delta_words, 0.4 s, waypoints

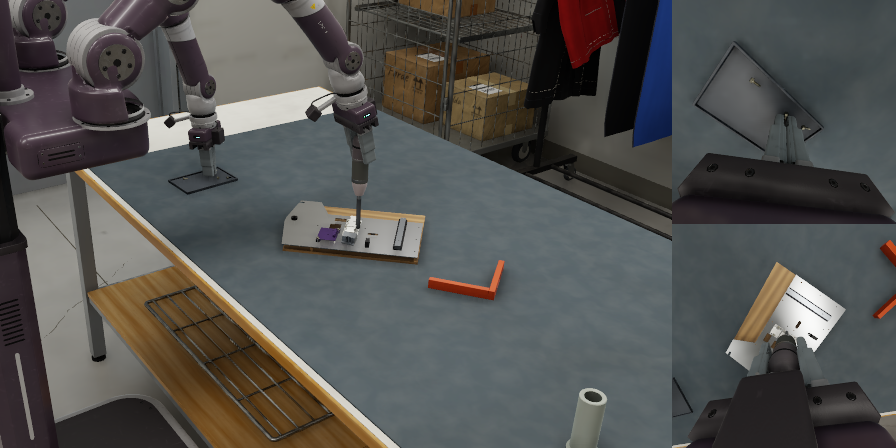R 73 649 1622, 22 97 13, 55 -1 -84, 36. L -305 827 1927, 6 100 -2, 29 0 96, 4. Base. Camera 845, 1 45 89, 100 -2 0

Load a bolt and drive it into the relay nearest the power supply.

R left 1 down 5 tipaway 0 close 10 L right 1 down 3 near 1 tipleft 1 open 5 B500500500
